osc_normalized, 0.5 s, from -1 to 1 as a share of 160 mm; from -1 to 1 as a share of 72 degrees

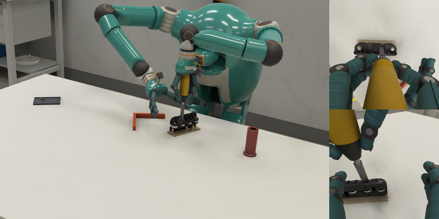R 544 8 102, 45 79 -41, 87 -49 0, 126, tips 0 -75 146, 12 74 146, -12 74 147. L 518 45 157, 4 -1 -100, 88 -48 5, 22, tips 0 20 145, 12 -18 146, -12 -20 147. Base. Camera 2035 654 772, -84 -38 -38, -43 90 5

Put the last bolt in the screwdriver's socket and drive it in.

[0.004, -0.005, -0.126, 0.000, 0.000, 0.000, -0.99, 0.000, 0.000, 0.000, 0.000, 0.000, 0.000, 0.000, 0.000, 0.000, 0.003, -0.006, 0.022, 0.000, 0.000, 0.000, 0.90, 0.000, -0.006, -0.002, 0.000, 0.000, 0.000, 0.000, 0.000, 0.000, 0.000, 0.000, 0.000]
